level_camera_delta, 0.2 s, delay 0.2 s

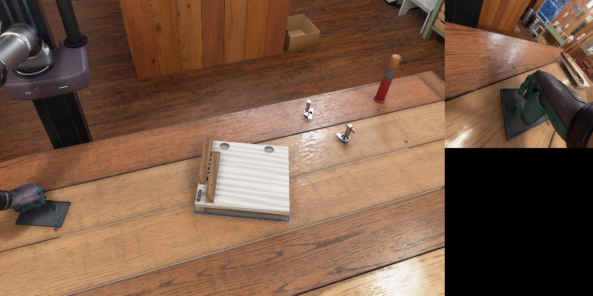R -601 1079 725, 7 99 9, 62 -11 78, 3, tips 17 34 106, 18 60 108, 7 43 74, -10 40 66, -21 39 59. Base. Camera 1087, 1 74 68, 100 -1 0

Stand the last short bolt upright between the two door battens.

R495514503t500500500i500500500m500500500r500500500l500500500 B500500500
